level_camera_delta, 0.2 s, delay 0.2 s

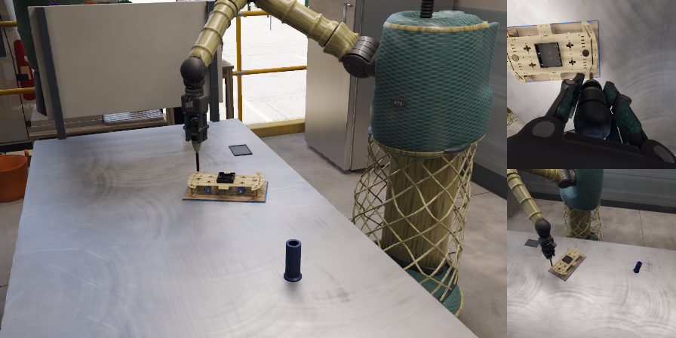R -207 565 1626, -1 100 0, -90 -1 43, 35. Base. Camera 750, 0 39 92, 100 1 0

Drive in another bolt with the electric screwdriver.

R500508501500500499490 B500500500
